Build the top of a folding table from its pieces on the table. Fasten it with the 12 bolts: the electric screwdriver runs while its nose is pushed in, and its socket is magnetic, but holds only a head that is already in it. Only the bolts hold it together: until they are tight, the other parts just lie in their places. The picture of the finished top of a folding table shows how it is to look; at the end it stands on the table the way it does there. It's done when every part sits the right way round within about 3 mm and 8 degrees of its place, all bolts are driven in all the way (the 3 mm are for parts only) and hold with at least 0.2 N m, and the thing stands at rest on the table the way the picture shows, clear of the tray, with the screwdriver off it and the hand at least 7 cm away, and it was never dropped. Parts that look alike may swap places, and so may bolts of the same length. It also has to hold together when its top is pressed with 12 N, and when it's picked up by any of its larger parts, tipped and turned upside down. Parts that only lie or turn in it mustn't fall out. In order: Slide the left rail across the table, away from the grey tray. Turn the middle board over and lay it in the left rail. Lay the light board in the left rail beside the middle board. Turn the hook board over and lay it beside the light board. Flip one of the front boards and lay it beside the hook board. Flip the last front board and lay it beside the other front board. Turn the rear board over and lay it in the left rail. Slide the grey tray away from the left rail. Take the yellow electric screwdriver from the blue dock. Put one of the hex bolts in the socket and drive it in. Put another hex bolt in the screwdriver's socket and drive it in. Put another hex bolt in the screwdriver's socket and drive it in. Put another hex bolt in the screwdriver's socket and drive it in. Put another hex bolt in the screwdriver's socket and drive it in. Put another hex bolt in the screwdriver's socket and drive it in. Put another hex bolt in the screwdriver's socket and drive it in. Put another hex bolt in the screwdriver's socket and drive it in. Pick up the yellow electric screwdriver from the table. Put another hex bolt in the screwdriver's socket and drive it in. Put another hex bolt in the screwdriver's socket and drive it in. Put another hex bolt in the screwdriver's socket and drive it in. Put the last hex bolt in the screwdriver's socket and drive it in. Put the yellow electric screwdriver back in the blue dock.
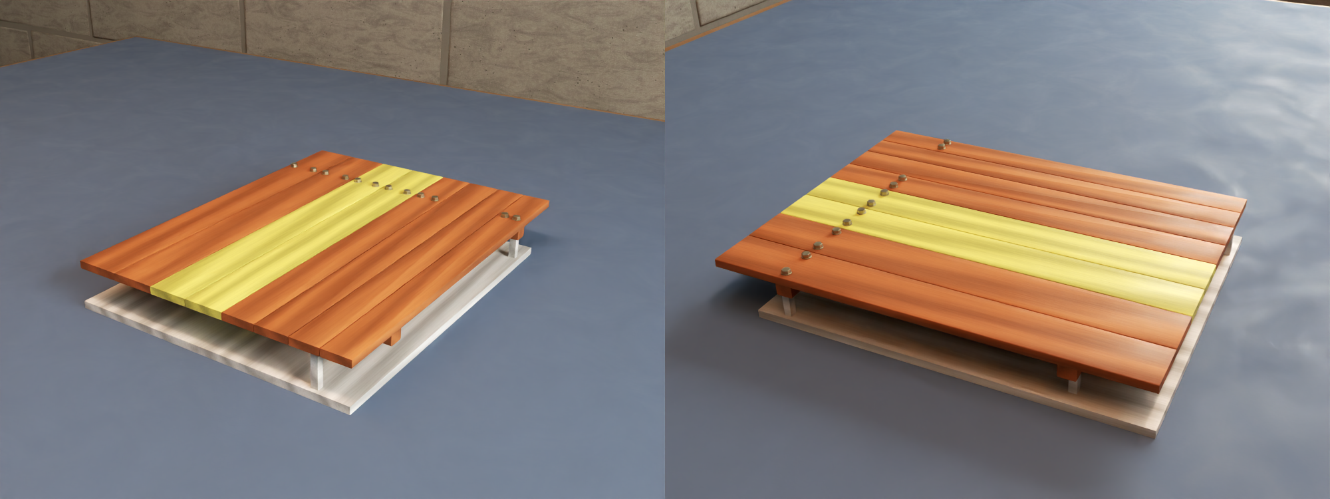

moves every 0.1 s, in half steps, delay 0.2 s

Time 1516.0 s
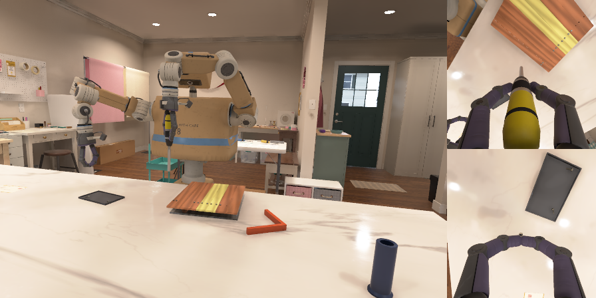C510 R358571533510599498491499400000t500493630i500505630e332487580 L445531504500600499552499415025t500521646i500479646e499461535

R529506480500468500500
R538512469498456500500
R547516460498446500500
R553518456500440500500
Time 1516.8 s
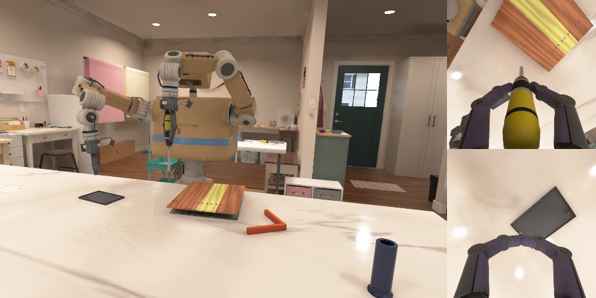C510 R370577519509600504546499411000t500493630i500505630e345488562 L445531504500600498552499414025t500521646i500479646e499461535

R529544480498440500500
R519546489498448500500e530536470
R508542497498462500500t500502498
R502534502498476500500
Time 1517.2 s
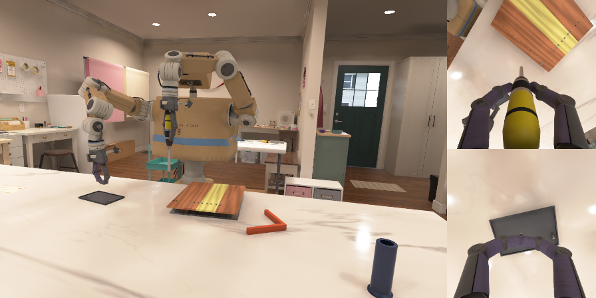C510 R378585511507599508581499442000t500493630i500505630e357490552 L445531504500600498552498414025t500521646i500479646e498461535

R502526502498488500500
R502520502t500502499i500497498
R502514504500500500500t500501500i500499500
R502510502t500499500i500501500
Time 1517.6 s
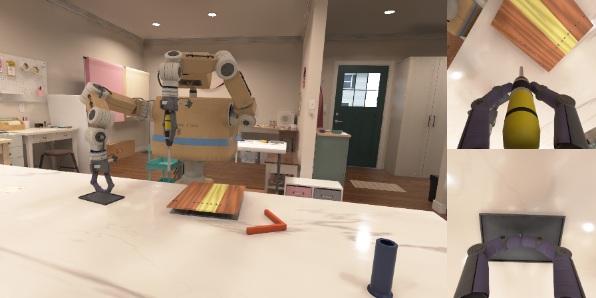C510 R380593510505600508592499460000t500493630i500505630e359496549 L445531504500600498552499414025t500521646i500479646e498461535

R502504502t500496500i500504500e502518496
R502502502t500495500i500505500
Ri500505500
R502496504
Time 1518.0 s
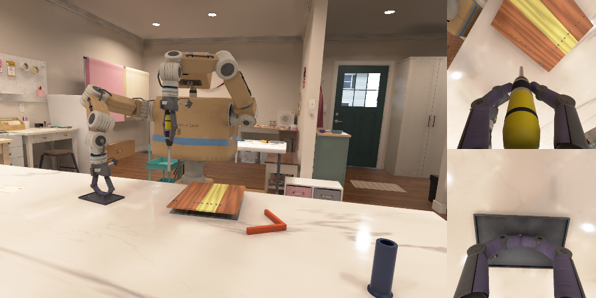C510 R380596510505600508592499460000t500492630i500506630e359499548 L445531504500600499552499415025t500521646i500479646e499461535

R502490504
R500486502
R500482502
R502480502
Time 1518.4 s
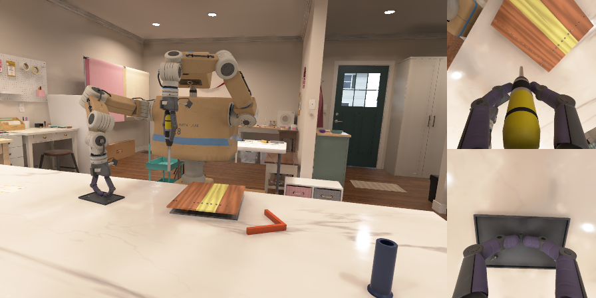C510 R380596510505600508592499460005t500489630i500510630e359499548 L445531504500600499552499415025t500521646i500479646e499461535

R504480502i500501501
R502482502
hold
R502494502
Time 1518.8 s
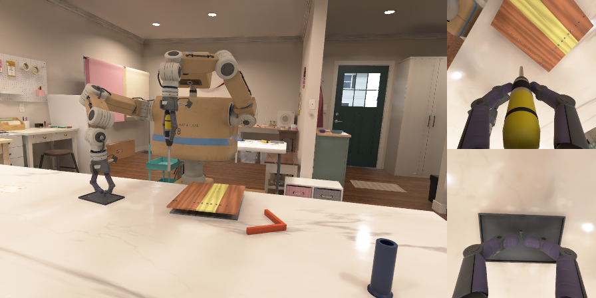C510 R380593510505600508592498460006t500488630i500511630e358497549 L445531504500600499552499414025t500521646i500479646e499461535

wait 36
Li500534482
hold
hold
hold
R502496502500498500500
R500498502500496500500
R500504500500496502500
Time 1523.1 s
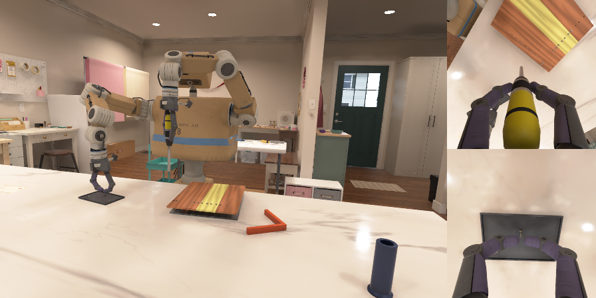C510 R380591510505600508592498460007t500488630i500511631e358496549 L445531504500600499552499414025t500521646i500479646e499461535

R500508500500494502500
R500512500
R500514502500496500500
R502512502
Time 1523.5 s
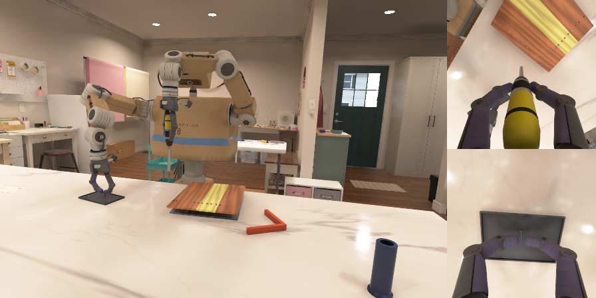C510 R379592509504600509593499463007t500488630i500511631e359497549 L445531504500600499552499414025t500521646i500479646e499461535

R502508502498498500500
R502506502
hold
R502500502
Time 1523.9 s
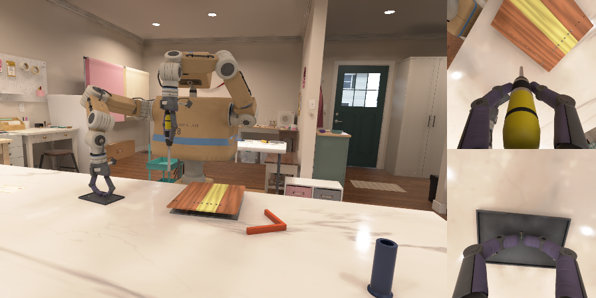C510 R379596509504600509594499465007t500488630i500511631e360499548 L445531504500600499552499414025t500521646i500479646e499461535

Ri500499500
Rt500501500i500498499
R502500502t500503499i500495498
R502502502t500505498i500493496
R502504502i500493497
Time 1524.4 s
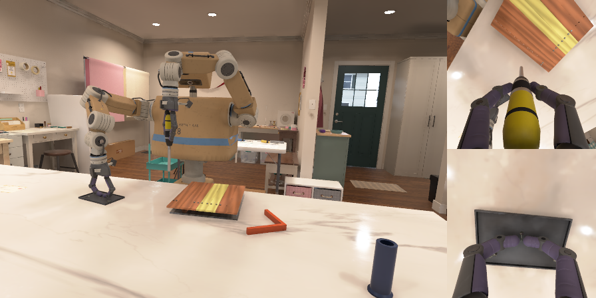C510 R379596509504600508594499465005t500489629i500510630e359499548 L445531504500600499552499414025t500521646i500479646e499461535

Rt500503499
hold
Ri500495498
Rt500503499
hold
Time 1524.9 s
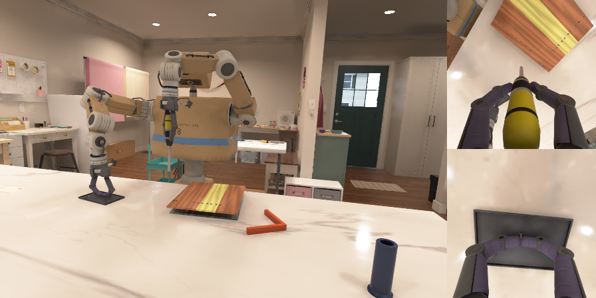C510 R379597509504600508594499465000t500492628i500506628e360500548 L445531504500600499552499414025t500521646i500479646e498461535

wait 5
Rt500503500
R502498502t500502500i500496499
R502496502
R502490502
R502486504i500497498
R502484504
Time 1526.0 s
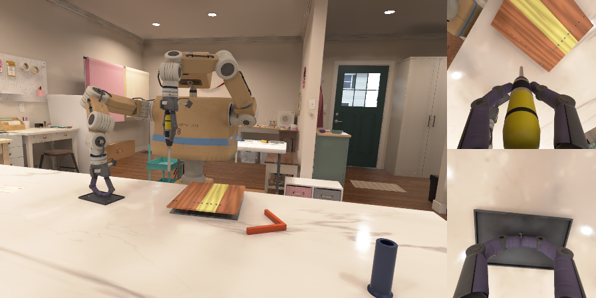C510 R379597509504600508594499465000t500492629i500506629e360500548 L445531504500600499552499414025t500521646i500479646e498461535

R502486502i500496498
R502490502
hold
hold
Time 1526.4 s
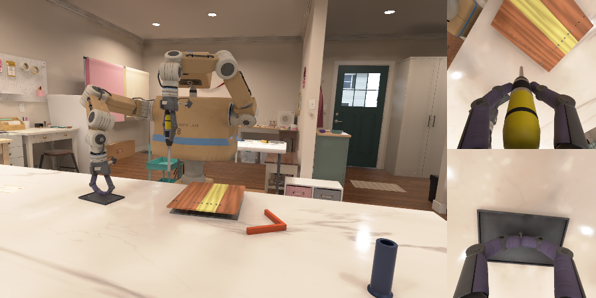C510 R379594509504600508594499465000t500492629i500506629e359498548 L445531504500600498552499415025t500521646i500479646e499461535

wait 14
R500496502
R500488504500508500500
R498478504500518500500
R493464509500532500500
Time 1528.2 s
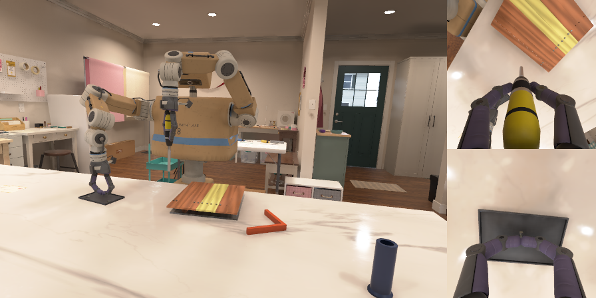C510 R379594509504600508594499465000t500492629i500506630e359498548 L445531504500600499552499414025t500521646i500479646e499461535

R489454515500544500500 L502496502
R480446526502558500500
R470442534502572500500
R459448543500578500500e444478554
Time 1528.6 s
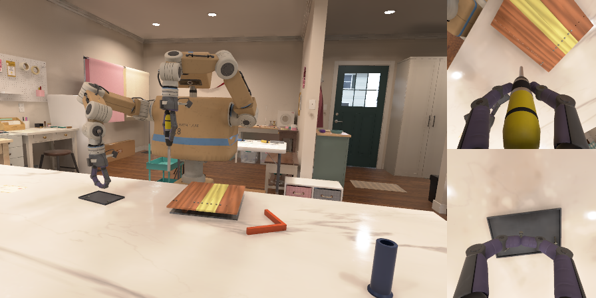C510 R377586512506600507581499441000t500492629i500506630e355495552 L445531504500600499552499414025t500521646i500479646e498461535

R450454552500580500500i500496497e443472564
R446460558502580498500
R444464558502576498500
R443466562501574492500t500502500e445492590
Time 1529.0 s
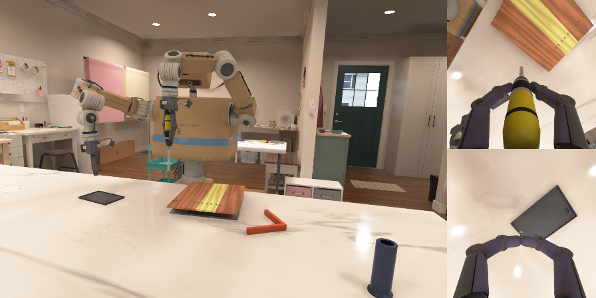C510 R367576522509600501536498407000t500492629i500506630e342490564 L445531504500600498552499414025t500521646i500479646e498461535

R445464566501570486500
R453464566499560482500
R455466566496554478500
R462470561492544475500t500502499
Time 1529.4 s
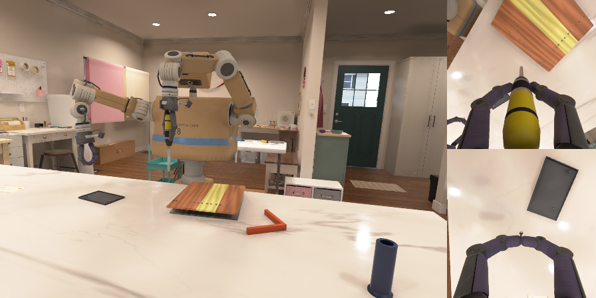C510 R356569537517598495483498401000t500492629i500506630e328489585 L445531504500600499552499414025t500521646i500479646e498461535

R472474552490536475500
R481480544490526477500t500503498i500498499
R491484537490520479500
R506500494502496506500
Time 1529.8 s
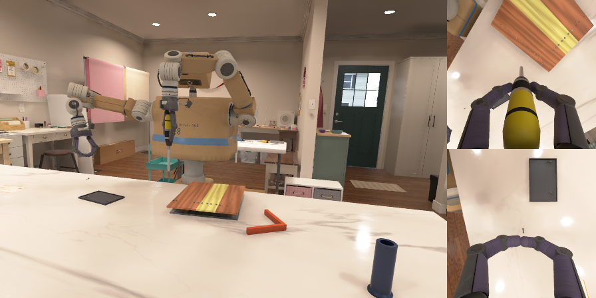C510 R349564549531593481453498412000t500493629i500505628e320499610 L445531504500600499552499414025t500521646i500479646e498461535

Rt500502499i500497499
hold
hold
Ri500497499
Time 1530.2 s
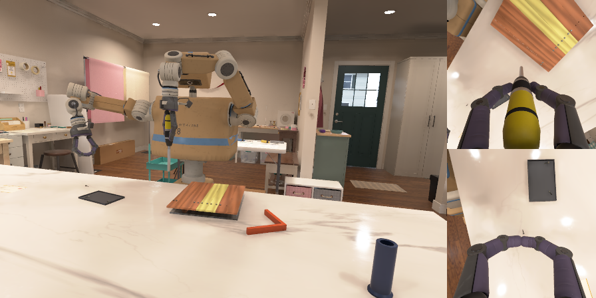C510 R349564548531593481452498412000t500493629i500505629e320501612 L445531503500600499552499414025t500521646i500479646e499461535

R502496502
hold
hold
L504496504
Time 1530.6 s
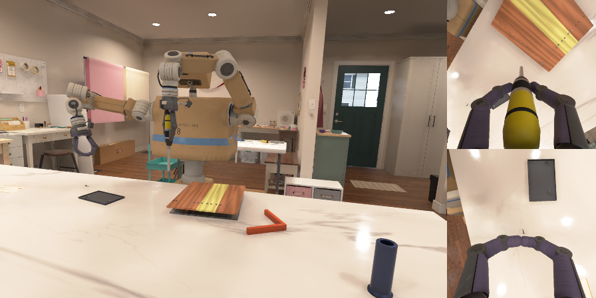C510 R349564549530593481453497412000t500493629i500505629e320501612 L445531504500600498552498414025t500521646i500479646e498461535

hold
L504496506
hold
hold
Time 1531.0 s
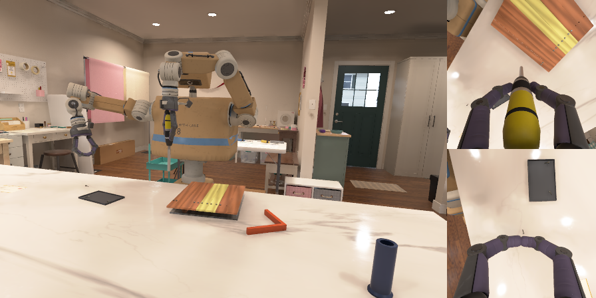C510 R349564548530593481453498412000t500493629i500505629e320501612 L445531504500600498552499415025t500521646i500479646e499461535

L502496502
hold
hold
hold
hold
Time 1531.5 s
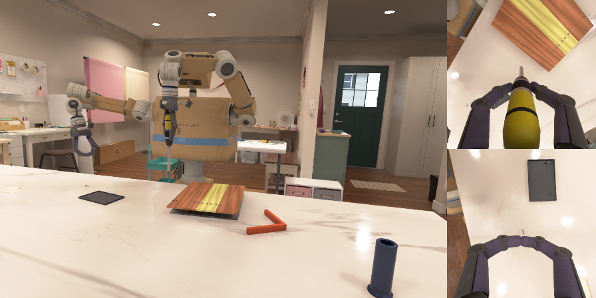C510 R349564548530593481453498412000t500493629i500505629e320501612 L445531504500600499552499414025t500521646i500479646e499461535

hold
hold
hold
hold
hold
hold
hold
hold
hold
hold
hold
hold
hold
hold
hold
hold
hold
hold
hold
hold
hold
hold
hold
hold
hold
hold
hold
hold
hold
hold
hold
hold
hold
hold
hold
hold
hold
hold
hold
hold
hold
hold
Li500534483
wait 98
R504498502498494502500i500498499
R504502502496484506500t500499500i500502500
R502508500493466511500t500496500i500505501
R502514498489446517500t500495501i500506502
R504518498488428521500
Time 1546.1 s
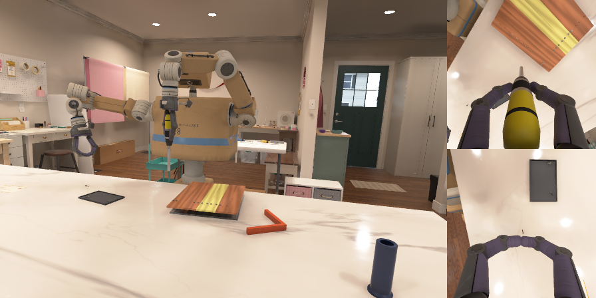C510 R349564548530594481457496410000t500493629i500505629e320500611 L445531504500600499552499414025t500521646i500479646e499461535

R506520500486416525500
R504522500486410525500i500501500e506482467
R504524500486404523500
R502524498488404523500
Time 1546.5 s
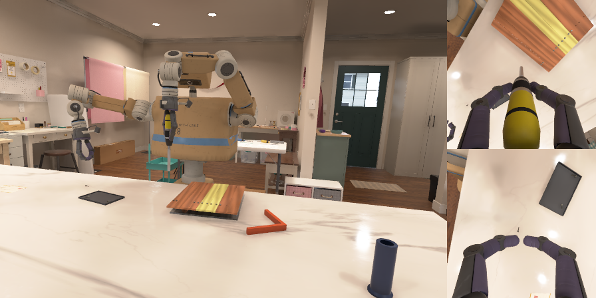C510 R348568547524596486507484401006t500488630i500511631e321499606 L445531504500600499552499414025t500521646i500479646e499461535

R502526500490404521500
R504526500493404519500e509488463
R504524500495404518500
R502524500495402518500
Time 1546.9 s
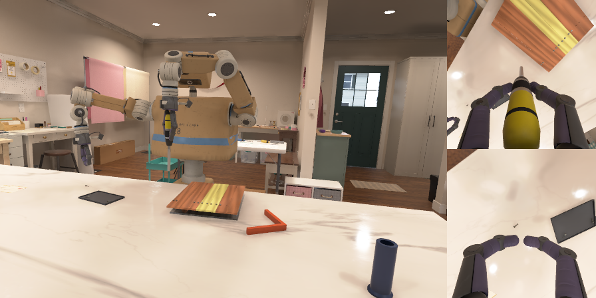C510 R347574545515598492572483433006t500488630i500511631e322496600 L445531504500600499552499415025t500521646i500479646e499460535

R504524500497404514500
R504524500499402514500e513492463
R504524500501402514500
R504524500503402512500
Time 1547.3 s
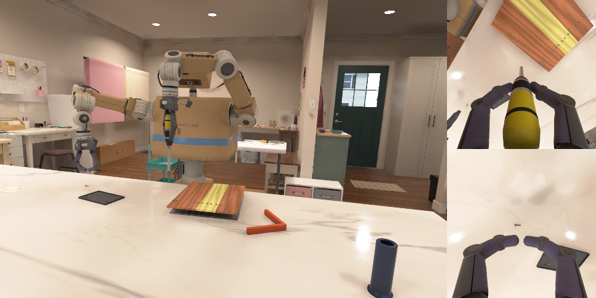C510 R348580543507600497600493497006t500488630i500511631e324495592 L445531504500600498552499414025t500521646i500479646e499460535

R504526500505402512500
R502524498505406510500e515498465
R504522498505408508500
R502518500507422508500
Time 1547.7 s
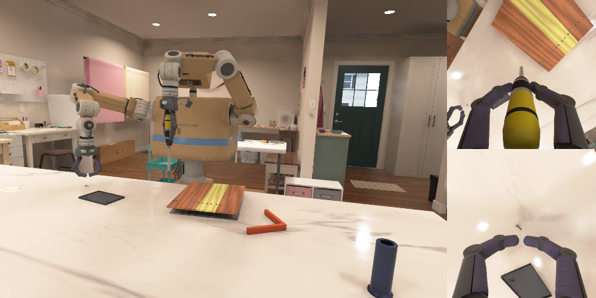C510 R350585542500600501582500557006t500488630i500511631e327494584 L445531504500600498552499414025t500521646i500479646e499461535

R502512502504442506500
R502506502502464504500
R502502502502482502500
hold
